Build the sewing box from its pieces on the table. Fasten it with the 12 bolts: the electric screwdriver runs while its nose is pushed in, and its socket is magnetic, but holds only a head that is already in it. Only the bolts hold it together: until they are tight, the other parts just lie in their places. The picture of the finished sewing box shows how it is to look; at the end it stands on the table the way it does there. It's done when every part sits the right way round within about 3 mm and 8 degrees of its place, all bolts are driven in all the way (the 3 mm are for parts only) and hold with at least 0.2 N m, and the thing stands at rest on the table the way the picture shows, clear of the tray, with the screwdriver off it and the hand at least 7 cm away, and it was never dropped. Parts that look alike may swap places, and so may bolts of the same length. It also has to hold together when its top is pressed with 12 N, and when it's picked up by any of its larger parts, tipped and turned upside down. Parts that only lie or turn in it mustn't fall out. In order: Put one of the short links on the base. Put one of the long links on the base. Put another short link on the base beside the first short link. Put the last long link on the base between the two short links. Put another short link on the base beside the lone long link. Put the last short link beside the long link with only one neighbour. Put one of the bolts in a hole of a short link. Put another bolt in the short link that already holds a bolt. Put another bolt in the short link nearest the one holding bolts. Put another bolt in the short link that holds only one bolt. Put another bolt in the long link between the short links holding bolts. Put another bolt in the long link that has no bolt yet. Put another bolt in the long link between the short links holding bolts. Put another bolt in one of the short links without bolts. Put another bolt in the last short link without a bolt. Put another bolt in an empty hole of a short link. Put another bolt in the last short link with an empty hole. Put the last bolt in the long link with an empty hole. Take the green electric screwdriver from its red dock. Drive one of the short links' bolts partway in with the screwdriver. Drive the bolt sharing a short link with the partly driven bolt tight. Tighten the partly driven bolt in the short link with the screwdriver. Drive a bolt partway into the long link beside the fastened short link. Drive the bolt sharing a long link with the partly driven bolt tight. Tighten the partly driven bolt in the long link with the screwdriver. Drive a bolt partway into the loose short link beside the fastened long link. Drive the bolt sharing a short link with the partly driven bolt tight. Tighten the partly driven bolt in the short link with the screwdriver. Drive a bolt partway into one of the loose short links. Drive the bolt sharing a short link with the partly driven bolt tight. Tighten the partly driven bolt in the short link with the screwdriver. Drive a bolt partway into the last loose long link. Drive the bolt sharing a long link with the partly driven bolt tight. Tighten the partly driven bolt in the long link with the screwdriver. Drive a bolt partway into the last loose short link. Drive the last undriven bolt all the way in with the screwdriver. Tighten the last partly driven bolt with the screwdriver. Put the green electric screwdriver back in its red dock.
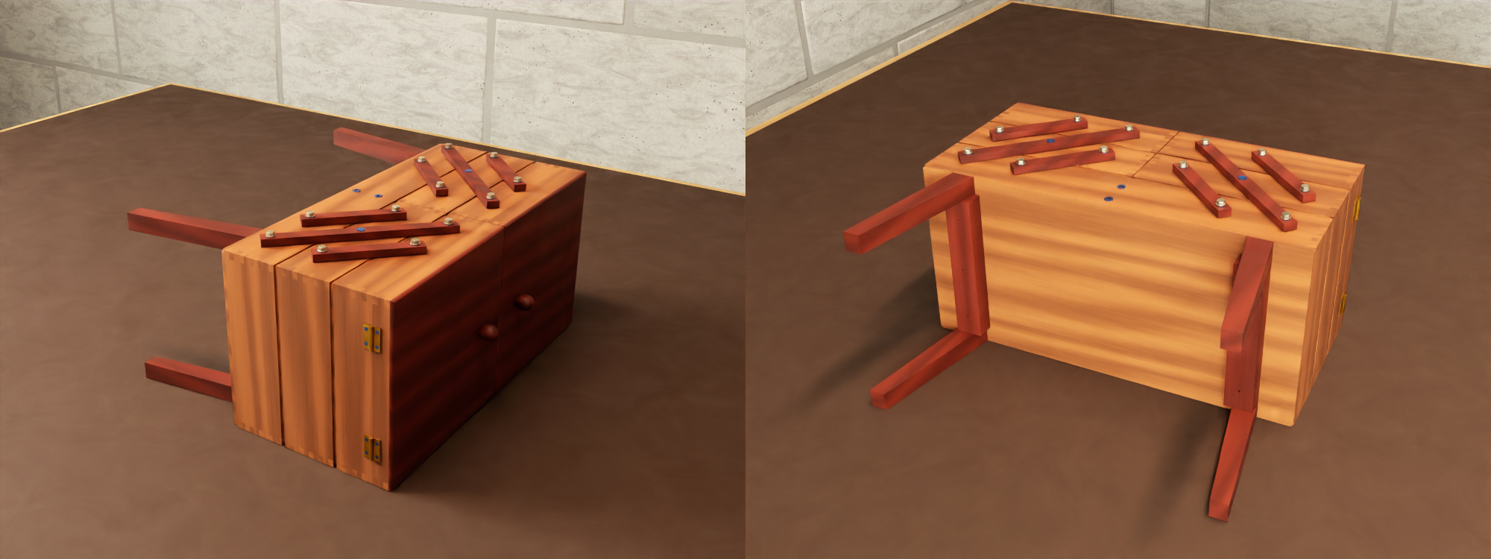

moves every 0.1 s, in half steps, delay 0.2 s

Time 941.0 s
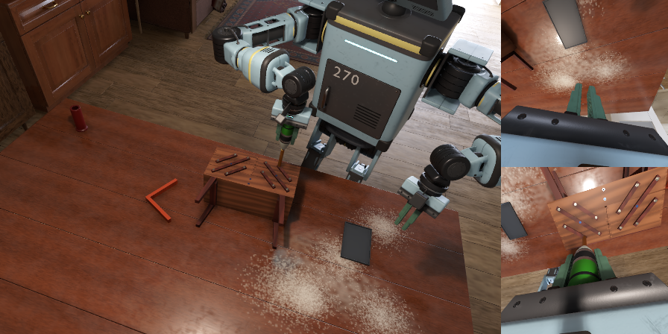C546 R546686460499600501404499529037e496639517 L624694391475594476568499427012e713630411

hold
hold
hold
hold
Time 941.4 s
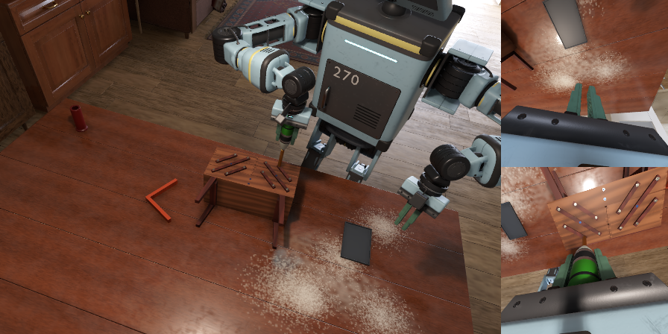C546 R546686460499600501404499529037e496639517 L624694391475594476568499427012e713630411

hold
hold
hold
hold
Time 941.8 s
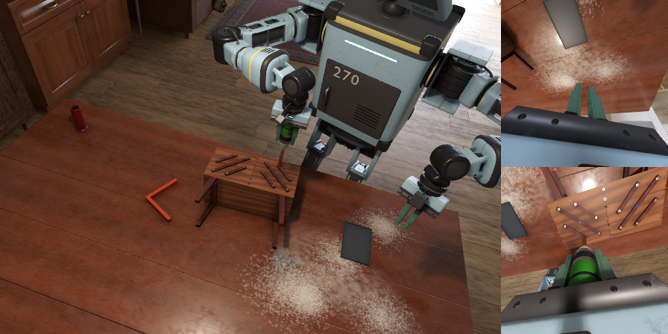C546 R546686460499600501404499529037e496639517 L624694391475594476568499427012e713630411

hold
hold
hold
hold
